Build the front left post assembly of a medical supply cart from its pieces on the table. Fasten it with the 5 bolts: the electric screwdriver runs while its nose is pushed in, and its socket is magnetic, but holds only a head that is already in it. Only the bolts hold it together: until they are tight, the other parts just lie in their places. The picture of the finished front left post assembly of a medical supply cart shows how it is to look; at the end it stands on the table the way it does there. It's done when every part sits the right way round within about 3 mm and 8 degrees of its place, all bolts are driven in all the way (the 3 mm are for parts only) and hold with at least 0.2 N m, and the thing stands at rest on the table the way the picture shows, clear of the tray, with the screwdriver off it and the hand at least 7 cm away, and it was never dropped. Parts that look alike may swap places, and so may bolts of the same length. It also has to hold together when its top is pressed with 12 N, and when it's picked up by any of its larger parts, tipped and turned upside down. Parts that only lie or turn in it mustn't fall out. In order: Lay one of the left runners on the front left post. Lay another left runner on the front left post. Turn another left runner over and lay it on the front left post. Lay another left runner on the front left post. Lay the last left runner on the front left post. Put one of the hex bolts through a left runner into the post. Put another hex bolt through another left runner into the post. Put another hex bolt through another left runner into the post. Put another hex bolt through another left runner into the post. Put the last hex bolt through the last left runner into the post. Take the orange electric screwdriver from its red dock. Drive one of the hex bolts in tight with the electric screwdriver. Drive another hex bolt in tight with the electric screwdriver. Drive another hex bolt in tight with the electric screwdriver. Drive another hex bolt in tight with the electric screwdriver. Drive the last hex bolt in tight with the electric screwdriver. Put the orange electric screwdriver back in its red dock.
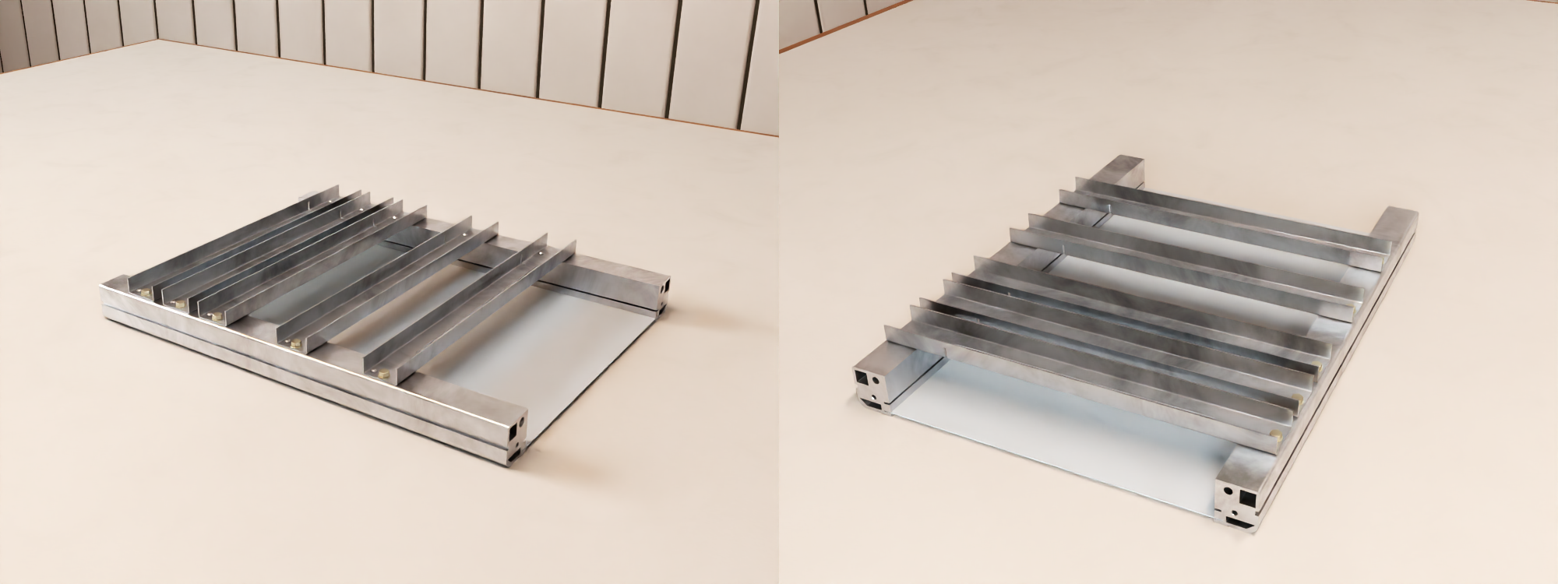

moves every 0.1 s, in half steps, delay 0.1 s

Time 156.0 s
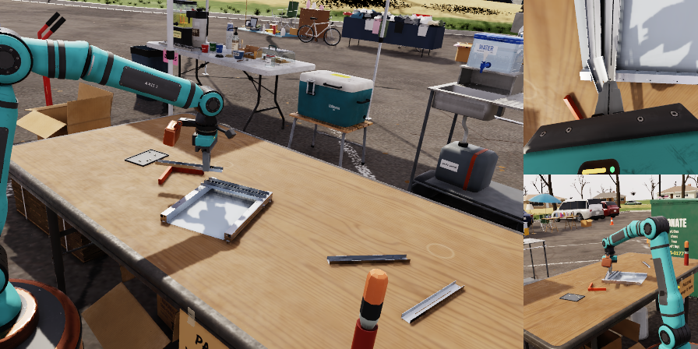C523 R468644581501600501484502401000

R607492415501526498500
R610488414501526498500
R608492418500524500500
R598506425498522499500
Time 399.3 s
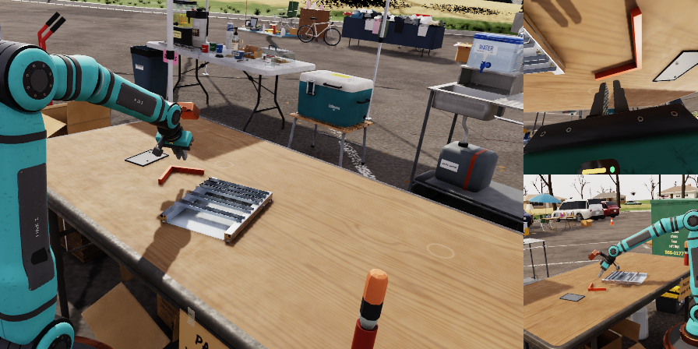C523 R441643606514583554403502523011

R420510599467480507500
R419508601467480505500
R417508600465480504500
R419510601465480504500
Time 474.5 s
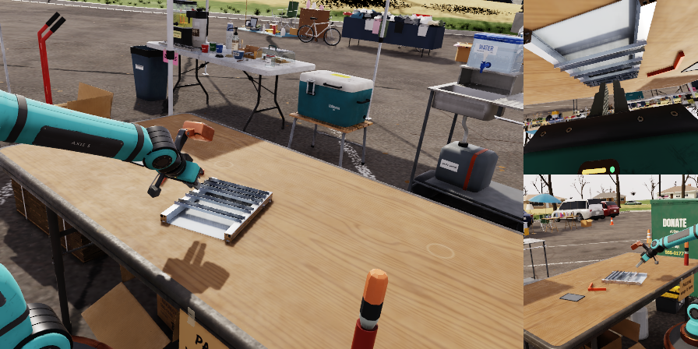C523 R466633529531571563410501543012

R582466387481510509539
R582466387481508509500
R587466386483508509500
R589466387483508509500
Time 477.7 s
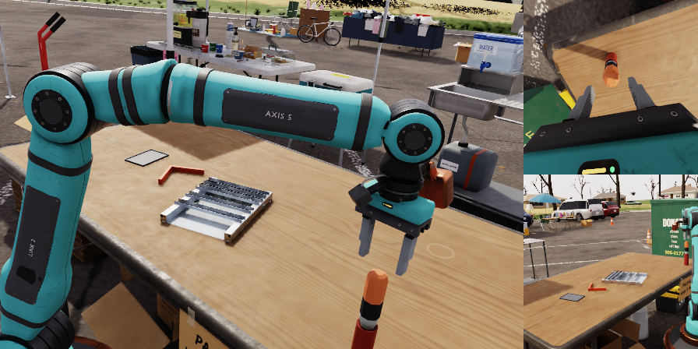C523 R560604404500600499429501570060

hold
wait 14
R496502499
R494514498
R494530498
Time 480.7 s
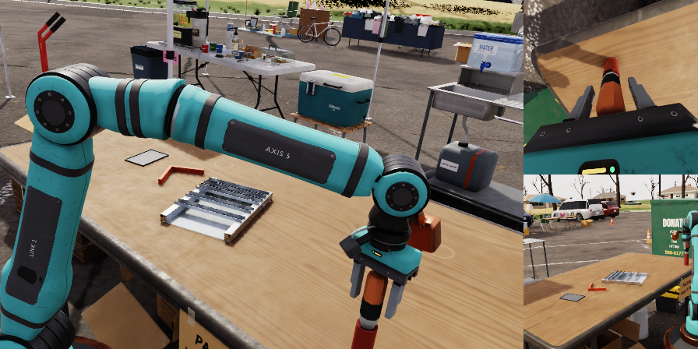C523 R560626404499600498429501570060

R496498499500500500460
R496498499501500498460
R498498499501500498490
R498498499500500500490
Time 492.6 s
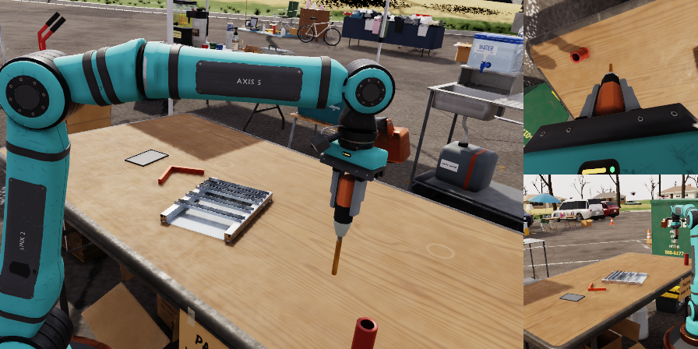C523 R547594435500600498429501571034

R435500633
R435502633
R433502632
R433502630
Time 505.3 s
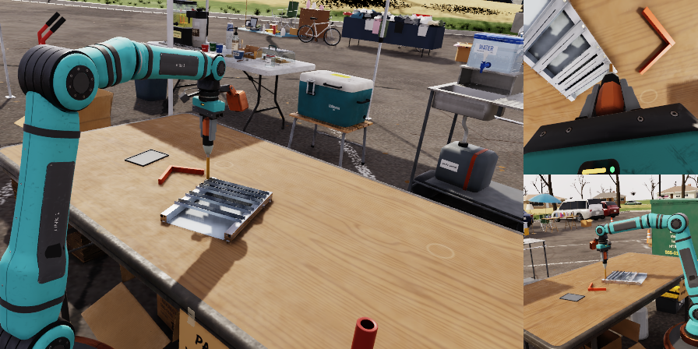C523 R466619592501600499429501570034

hold
hold
hold
R499496496
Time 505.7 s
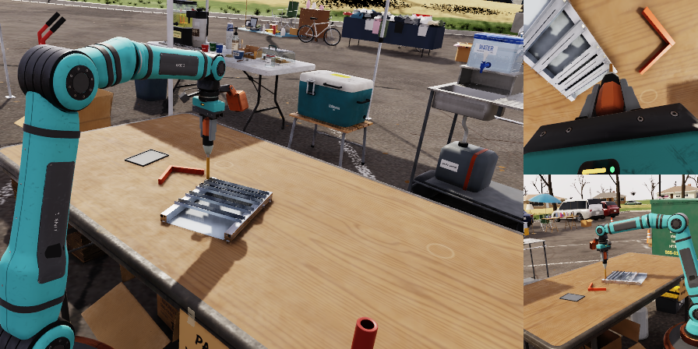C523 R466619592501600499429501570034

hold
R500498494
R500498492
R501498490
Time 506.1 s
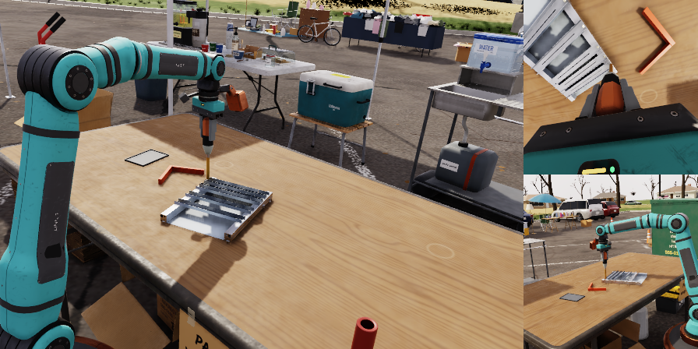C523 R466619592501600500429501570034

hold
R498496491
hold
hold
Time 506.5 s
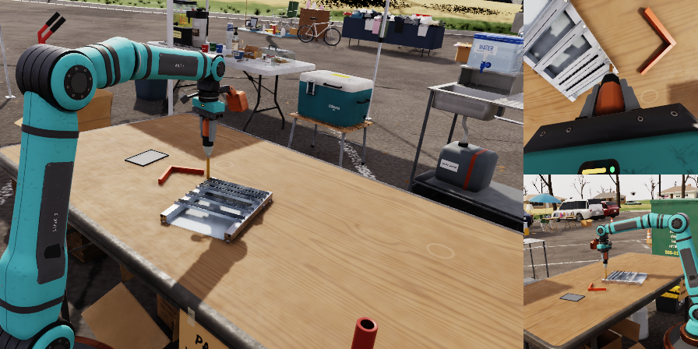C523 R466619591501600500429501570034

R499496498
R500496500
R501496502
hold
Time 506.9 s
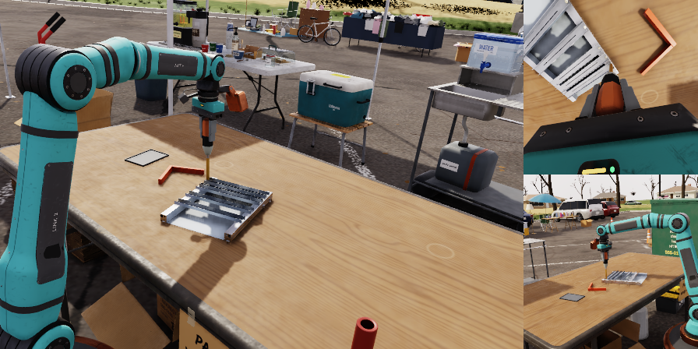C523 R466619590502600500429501570034

hold
hold
hold
hold
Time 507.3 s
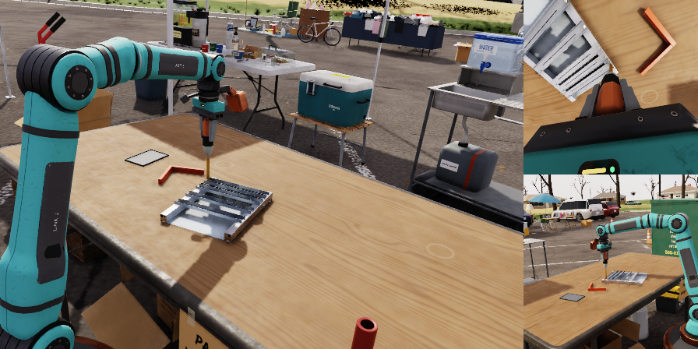C523 R466619591501600500429501570034

hold
hold
hold
hold
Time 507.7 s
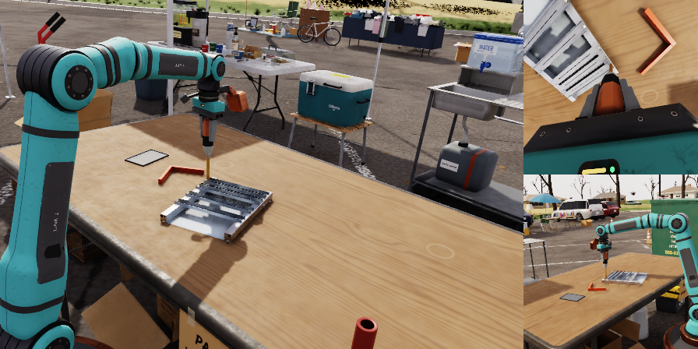C523 R466619591501600500429501570034

hold
hold
R500496500
R499496498
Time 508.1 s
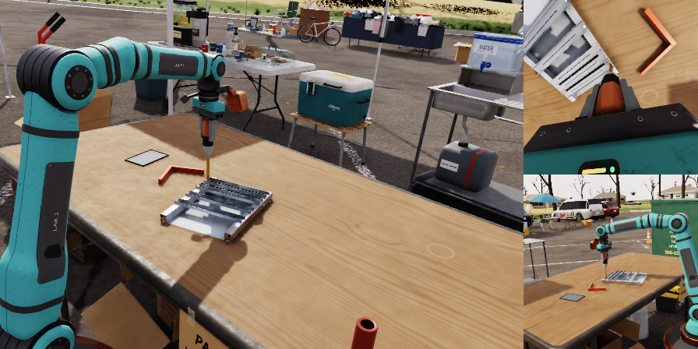C523 R466619591501600500429501570034

R500496494
R498496491
R499494489
R499496489
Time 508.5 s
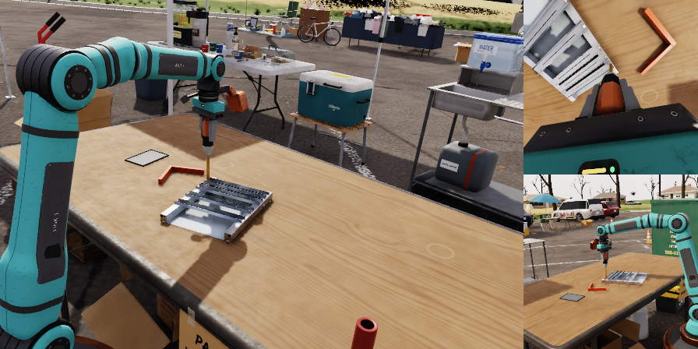C523 R466619591501600500429501570034

R500496492
R501496496
hold
R501496502
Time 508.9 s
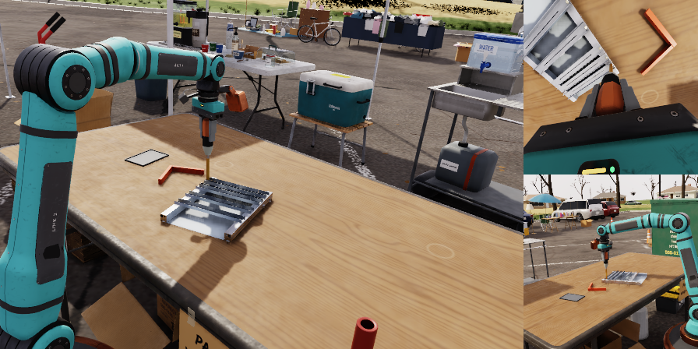C523 R466619590501600500429501570034

R501496502
hold
R500496500
hold
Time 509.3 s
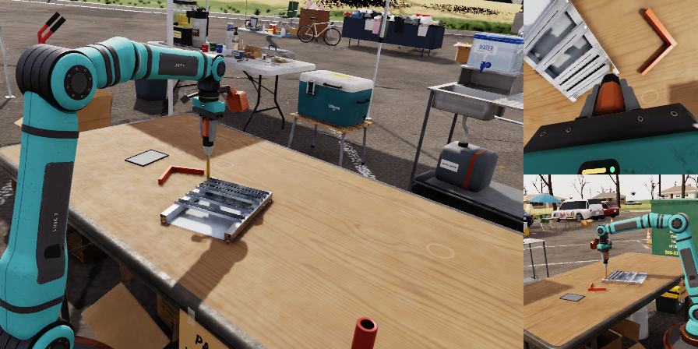C523 R466619590501600499429501570034

hold
hold
hold
hold
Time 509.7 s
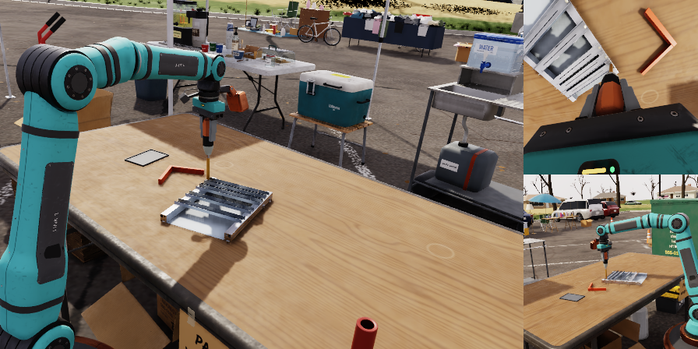C523 R466619591501600499429501570034

hold
hold
R499498498
R499504498
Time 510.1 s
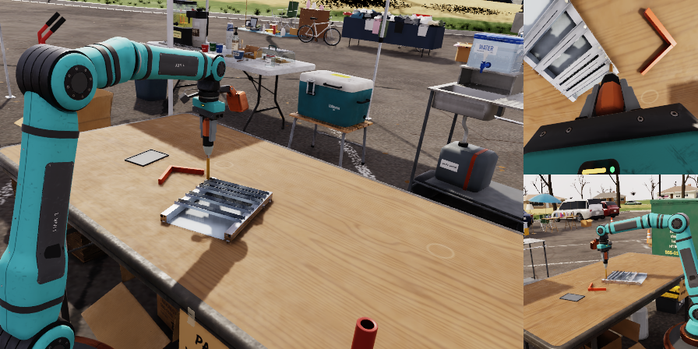C523 R466619591501600500429501570034

R499508498
R499510498
hold
hold
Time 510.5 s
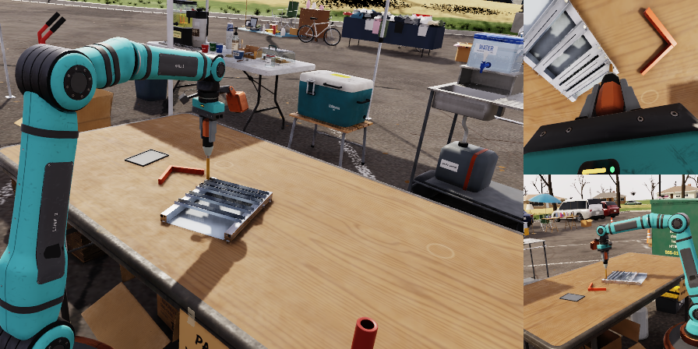C523 R466619590501600500429501570034

hold
R499504496
R499506496
hold
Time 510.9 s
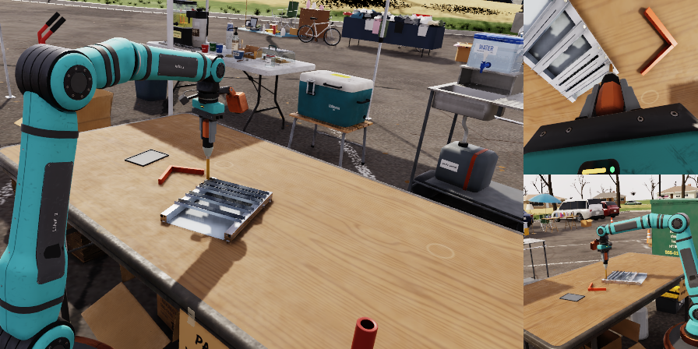C523 R466620591502600500429501570034

R499506498
R501506498
hold
hold
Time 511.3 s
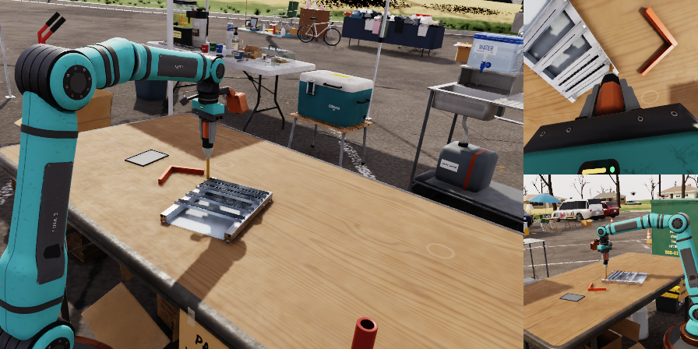C523 R466620590502600500429501570034

hold
hold
R499506496
hold
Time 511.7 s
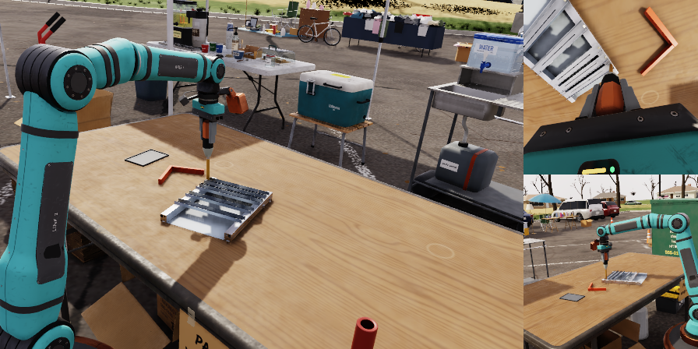C523 R466621591501600500429501570034

hold
R499504498498500499500
hold
R499506498
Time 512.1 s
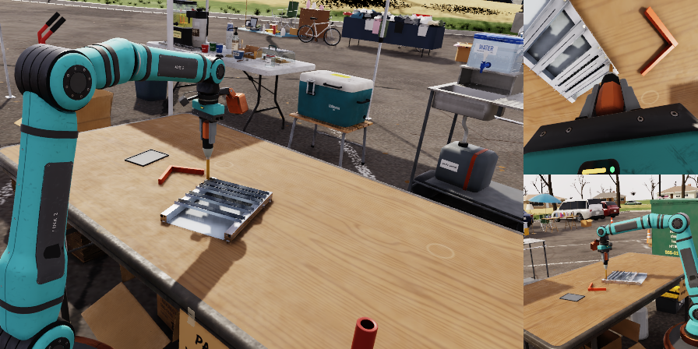C523 R466621590502600500429501570034

hold
hold
hold
hold
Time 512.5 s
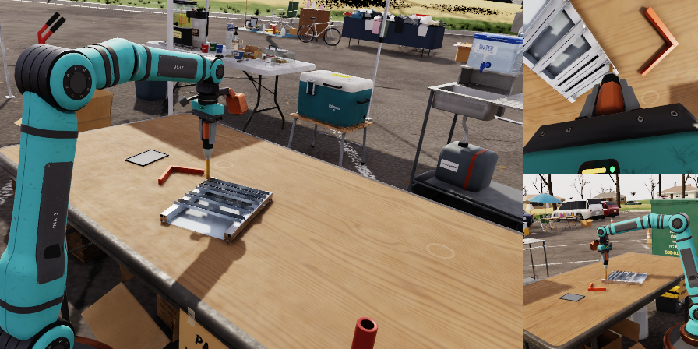C523 R466621590502600500429501570034

hold
hold
R501504496
hold
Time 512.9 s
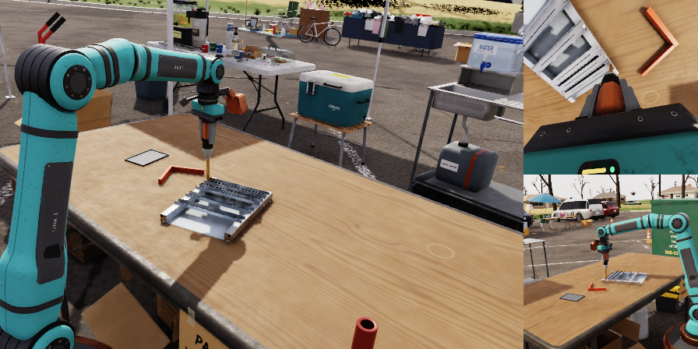C523 R466621590502600500429501570034

hold
hold
hold
hold
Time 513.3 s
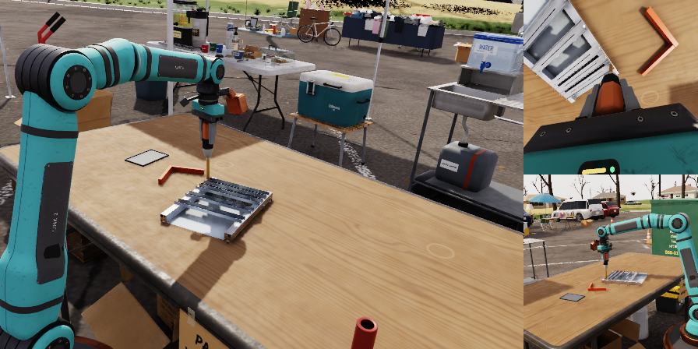C523 R466621590502600500429501570034

hold
hold
hold
hold
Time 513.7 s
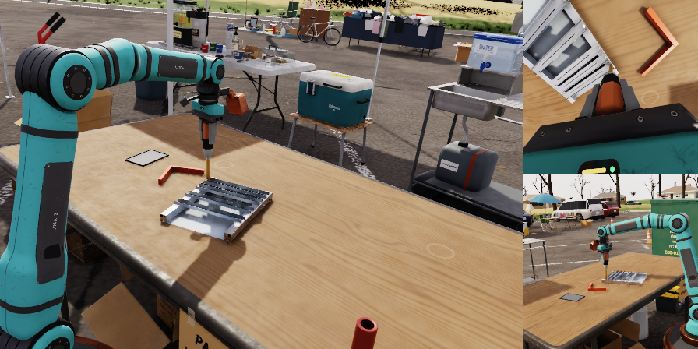C523 R466621590502600500429501570034

hold
hold
hold
hold
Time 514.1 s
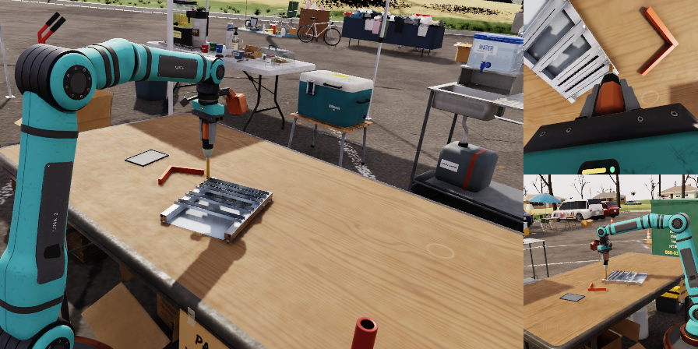C523 R466621590502600500429501570034

hold
hold
hold
hold
